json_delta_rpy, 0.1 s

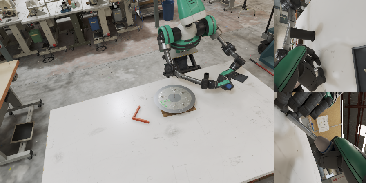R 689 91 44, 62 53 -58, -19 82 54, 0, tips 36 65 102, 20 36 70, 6 35 71, -9 30 67, -21 29 65. L 554 106 -1, 47 -25 -85, 46 89 -1, 2, tips 17 -34 105, 19 -57 106, 7 -45 63, -10 -43 56, -22 -42 51. Base. Camera 1561 -770 1064, -75 12 -66, 26 96 -13

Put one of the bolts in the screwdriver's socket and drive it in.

{"right": {"middle": {"middle_x": 0.1, "middle_y": 1.1, "middle_z": 0.1}}, "left": {"grip": 0.06, "index": {"index_x": -0.4, "index_y": -2.2, "index_z": 1.1}, "middle": {"middle_x": 0.0, "middle_y": 1.0, "middle_z": 5.0}, "ring": {"ring_x": 0.1, "ring_y": 2.2, "ring_z": 5.1}, "little": {"little_x": -0.7, "little_y": 1.4, "little_z": 3.5}}}
